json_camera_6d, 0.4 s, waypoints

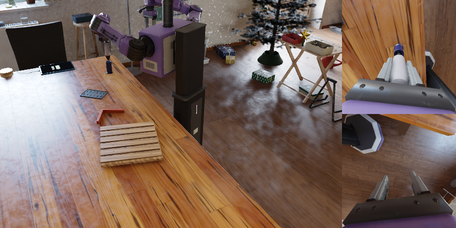R -151 -633 2426, 0 86 52, -78 -32 53, 58. L -443 -445 2312, 1 86 52, 100 -4 5, 37. Base. Camera 987, 0 -86 -52
{"right": {"position": [-0.151, -0.633, 2.426], "rotation": [-0.624, 0.406, -0.668, -0.781, -0.322, 0.535], "gripper": 0.058}, "left": {"position": [-0.443, -0.445, 2.312], "rotation": [-0.059, -0.516, 0.855, 0.998, -0.039, 0.046], "gripper": 0.037}, "base": [0.000, 0.000, 0.000]}

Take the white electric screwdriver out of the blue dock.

{"right": {"position": [-0.150, -0.633, 2.425], "rotation": [-0.624, 0.406, -0.667, -0.781, -0.322, 0.534], "gripper": 0.058}, "left": {"position": [-0.441, -0.507, 2.274], "rotation": [-0.060, -0.515, 0.855, 0.998, -0.039, 0.046], "gripper": 0.027}, "base": [0.000, 0.000, 0.000]}
